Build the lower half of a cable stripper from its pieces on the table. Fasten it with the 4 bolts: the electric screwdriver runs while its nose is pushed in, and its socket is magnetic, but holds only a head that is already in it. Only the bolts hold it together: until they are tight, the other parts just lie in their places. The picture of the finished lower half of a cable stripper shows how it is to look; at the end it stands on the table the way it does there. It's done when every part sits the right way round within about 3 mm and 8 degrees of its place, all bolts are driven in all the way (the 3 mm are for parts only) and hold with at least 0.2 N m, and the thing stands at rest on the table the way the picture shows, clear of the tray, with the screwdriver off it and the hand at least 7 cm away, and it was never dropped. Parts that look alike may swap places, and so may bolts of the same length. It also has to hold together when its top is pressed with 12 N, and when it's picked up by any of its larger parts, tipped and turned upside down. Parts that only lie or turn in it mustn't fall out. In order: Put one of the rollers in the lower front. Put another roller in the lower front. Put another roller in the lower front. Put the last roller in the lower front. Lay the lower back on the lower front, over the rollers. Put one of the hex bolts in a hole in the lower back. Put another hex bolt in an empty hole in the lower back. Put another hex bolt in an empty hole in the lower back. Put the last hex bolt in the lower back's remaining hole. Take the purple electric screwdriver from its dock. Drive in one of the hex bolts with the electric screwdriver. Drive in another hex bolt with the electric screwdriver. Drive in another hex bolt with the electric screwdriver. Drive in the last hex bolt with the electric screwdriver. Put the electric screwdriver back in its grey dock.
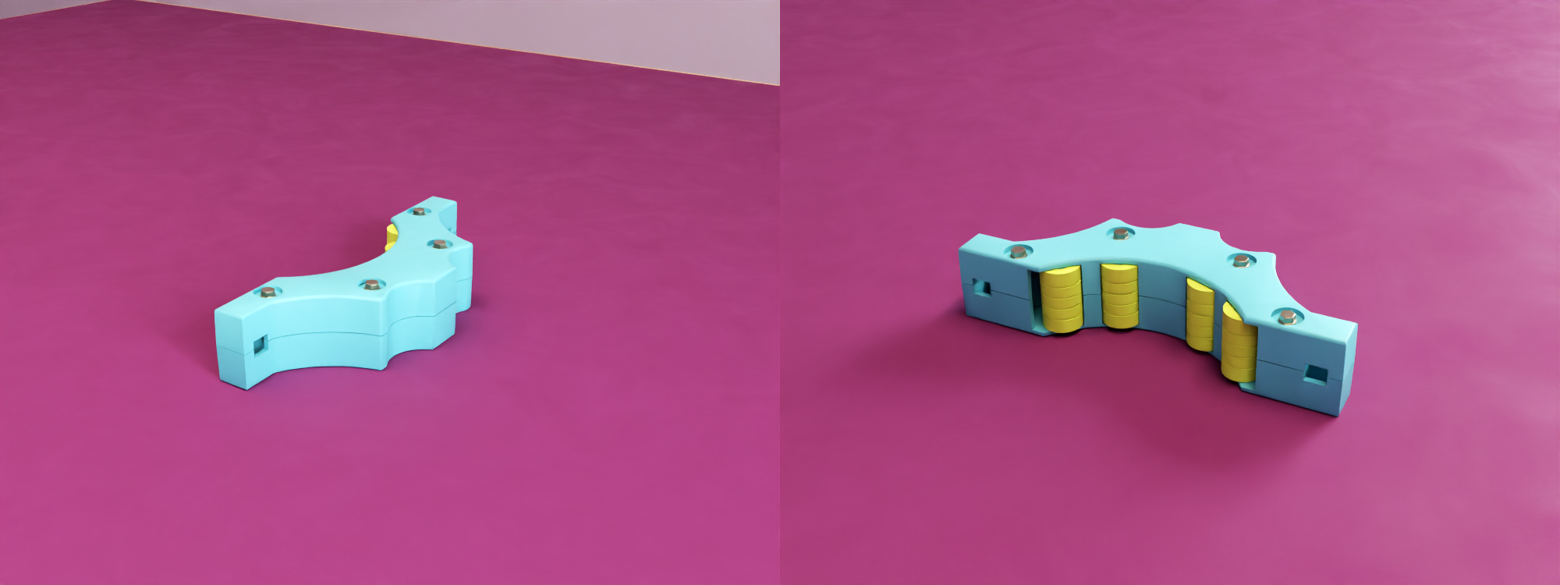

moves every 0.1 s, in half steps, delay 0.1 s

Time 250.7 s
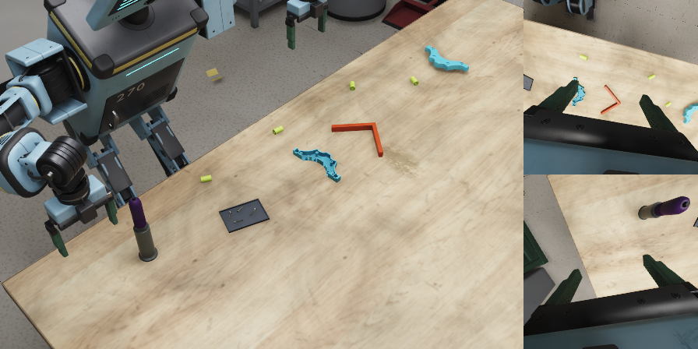C545 R400755459500600500573500568110e334722492 L523746630500600500573500568110e509700706

R497592500
R497606500
R503598497
R504594499
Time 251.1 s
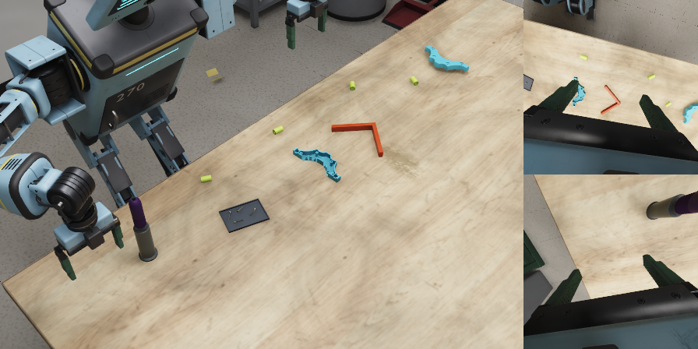C545 R400773459500600500573500568110e331728492 L523745630500600500573500568110e509700706

R504580501
R503558503
R499538501
R499520501
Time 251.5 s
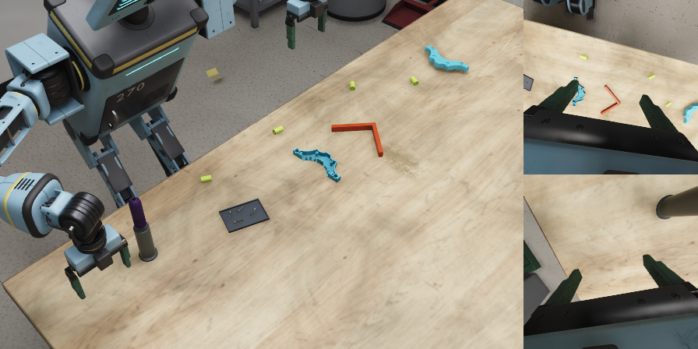C545 R401790459500600500573500568110e331734492 L523745630500600500573500568110e509700706

hold
hold
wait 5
L500502500
L501506501497502503500
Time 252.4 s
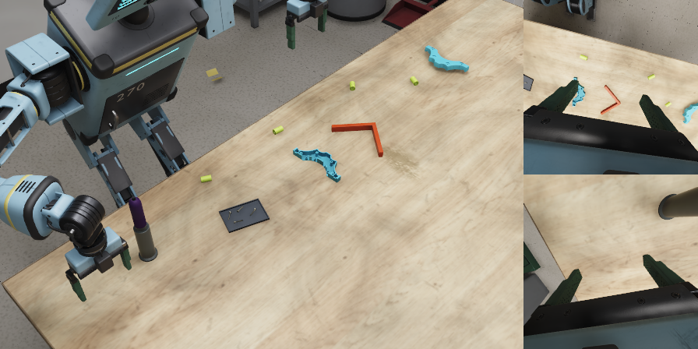C545 R401790460500600500573500568110e331734492 L523746630500600500573500568110e509700706

L504512501494504506500
L507516501491504506500e503526511
L507522501490506507500
L506528500489508508500e506542514
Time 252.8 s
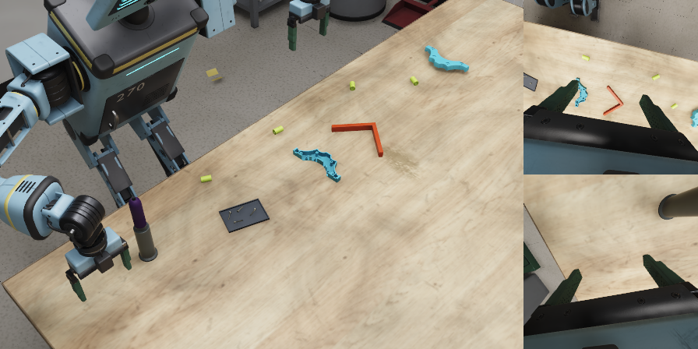C545 R401790460500600500573500568110e331734492 L524748631496600495575506566110e510704707

L506534494486512508500e507548513
L503538489483514511500e511560511
L499544482481518513500e514570506
L495548472479522513500
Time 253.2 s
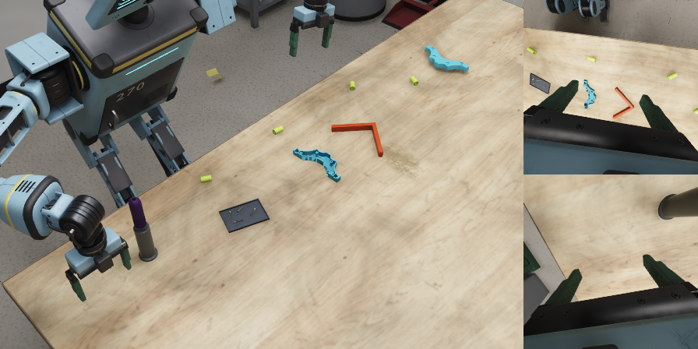C545 R401790460500600500573500568110e331734492 L525756629487598484580520557110e511716710

L488552462479526513500
L482550450477530511500e521582479
Re501500499 L474552439474532511500e523582466
L467548426473536510500e526580455
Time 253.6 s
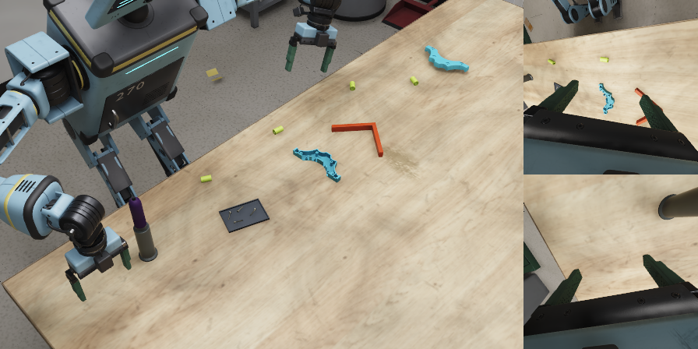C545 R401790459500600500573500568110e331734492 L521767620473592472587536534110e516734708

L456542418474542508500e527578439
L446532410473546504500e528566428
L434532405473550501500e526558418
L425526403475552500500e526550407
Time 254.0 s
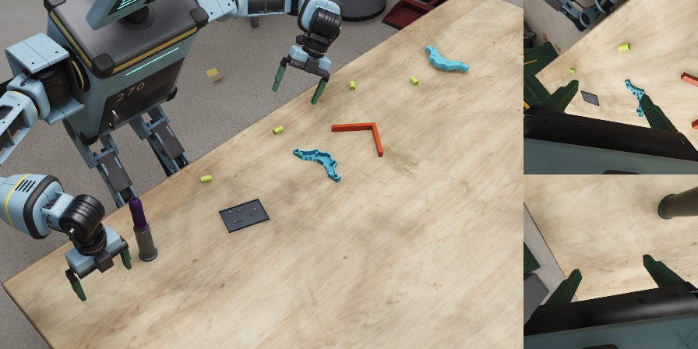C545 R401791460500600500573500568110e331734492 L511776601458584466590543496110e522750695

L419514406476552496500e524536401
L412512413476552493500e519526397
L407508420476554490500e515514395
L407506428477554488500e511502394
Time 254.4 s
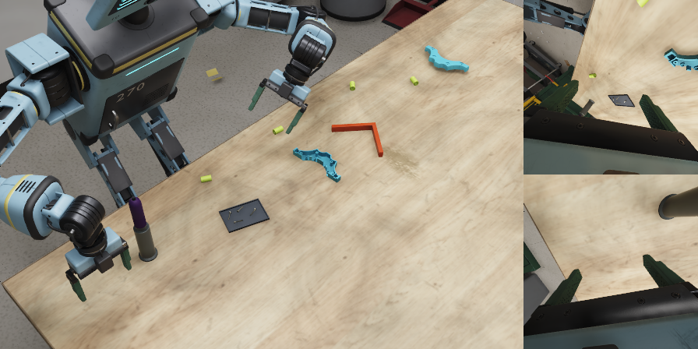C545 R401791459500600500573500568110e331734492 L492780581448580471581535453110e527759673

L409504438480552486500e508492397
L413504448483550486500e501484401
L417504458485548484500e497478408
L425508467486546483500e494472416
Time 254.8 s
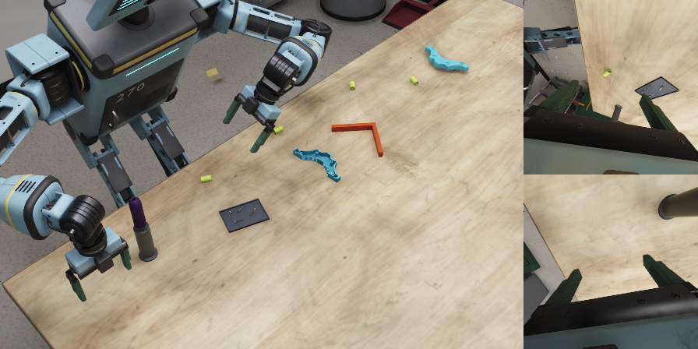C545 R401790459500600500573500568110e331734492 L470781567447583482554516418110e528757645

L434510475489542483500e491472425
L445508481490536484500e491472436
L453510487492530486500e491474445
R500500500 L463510491493526487500e491476456
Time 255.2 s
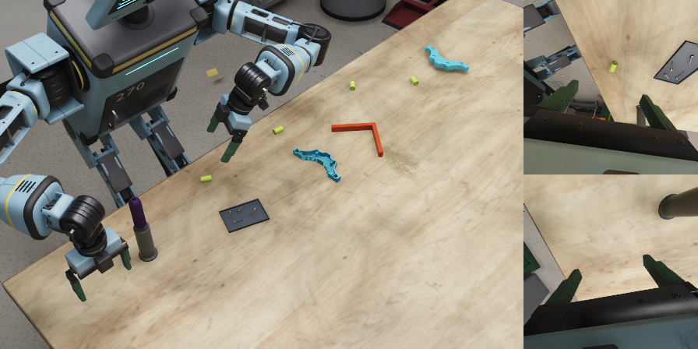C545 R401791459500600500573500568110e331734492 L458783563453588489532506406110e526752633

L472508494496522490500
L480506494496516493500e492484474
L487504498499510496500
L494502500499504499500
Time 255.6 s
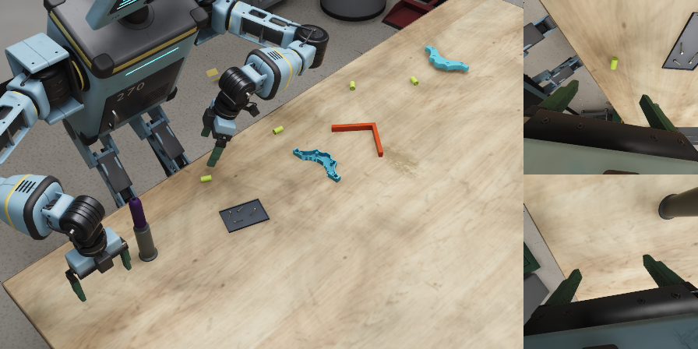C545 R401790459500600500573500568110e331734492 L453785561458591493517500401110e524747624

hold
hold
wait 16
L500500500500500500460
L500506500500500503460
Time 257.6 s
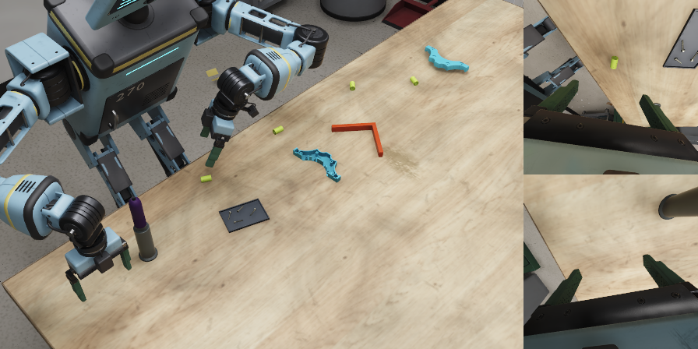C545 R401790459500600500573500568110e331734492 L452785561458590493517500401110e524747624

L499516499499500504460
L499530499499500507460
L500542500498500513460
L500548500497500517469
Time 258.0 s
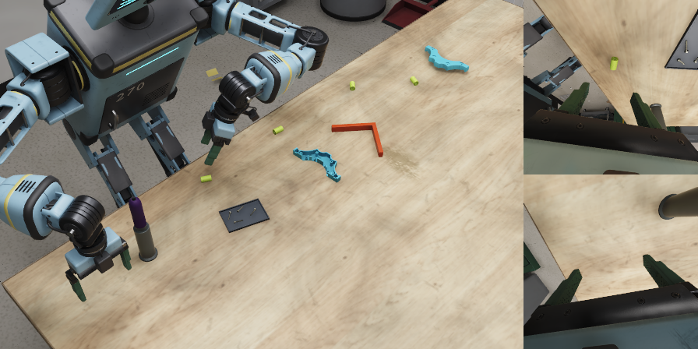C545 R401790459500600500573500568110e331734492 L452789561455589492517500401067e524751625

L501550501497500517500
L501542501498500513500e500528523
L499530501499500507500
L499516499499500504500
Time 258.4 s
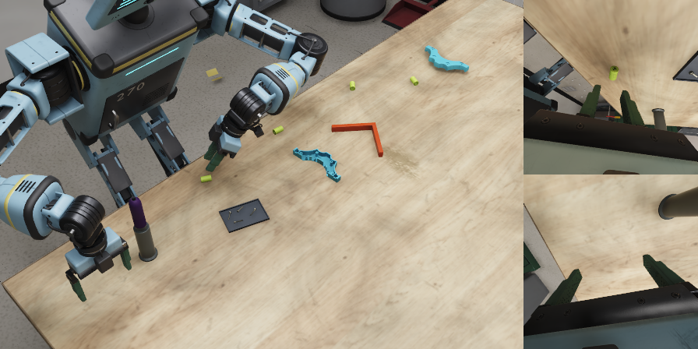C545 R401791460500600500573500568110e331734492 L452799561445583491517500401036e524760631

hold
hold
hold
hold
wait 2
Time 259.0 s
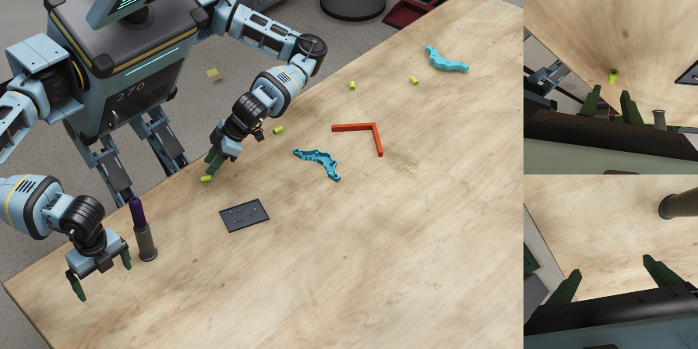C545 R401790459500600500573500568110e331734492 L452801561444582490517500401036e524760632

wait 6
L500500500500500500494
L500504500500498500500
L500512500
L500522500500496500500
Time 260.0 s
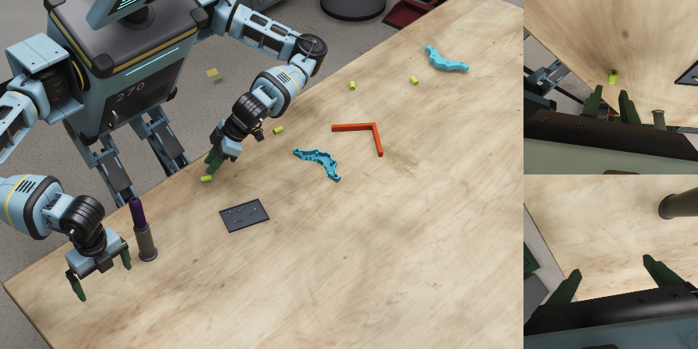C545 R401790459500600500573500568110e331734492 L452802561444582490518500402030e524761632

L500530500500494500500
L501534501500492500500
L503532503500492500500
L501526501
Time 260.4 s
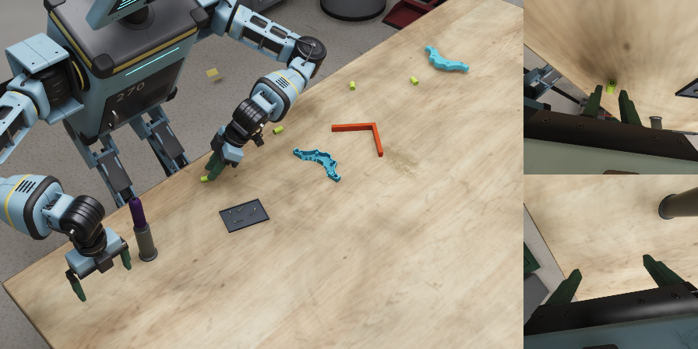C545 R401790459500600500573500568110e331734492 L452808561444582487522500403030e523764634

L501520499500496500500
L500512500
L500506500
hold
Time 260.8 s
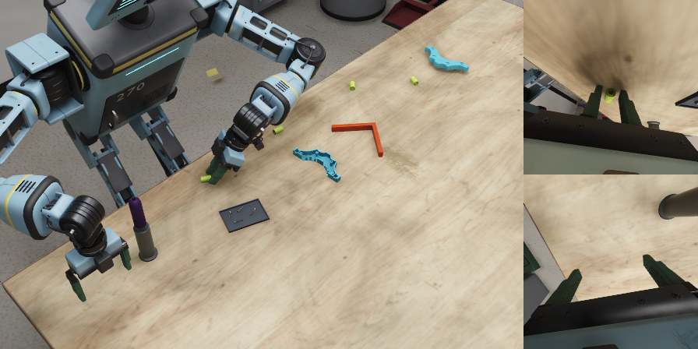C545 R401790459500600500573500568110e331734492 L452812561444582486525500403030e522766635

L500500500500500500470
hold
L500500500
hold
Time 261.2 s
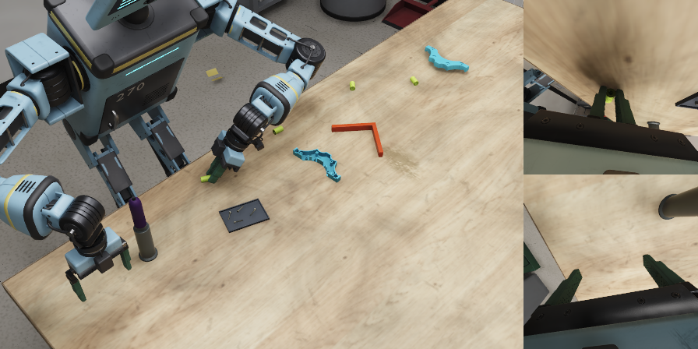C545 R401790459500600500573500568110e331734492 L452812561444582486525500403017e522766635

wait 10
L500498500
L497494500
L497488500
L499482499
L504474499500502497500
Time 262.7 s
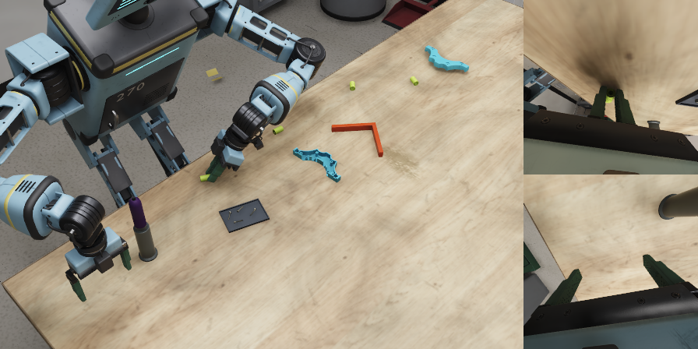C545 R401790459500600500573500568110e331734492 L452810561444582486525500403017e523765635

L513468499501504493500
L525468500503504486500
L541470502504506479500e513452485
L558474502506508469500
